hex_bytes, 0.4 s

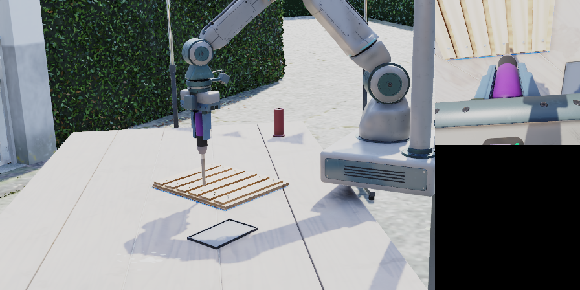R -61 391 1636, 0 100 0, 70 0 -72, 31. Base. Camera 574, -1 25 97, 100 4 0

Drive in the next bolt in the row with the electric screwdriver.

7F69AF850800800800FD0800800800
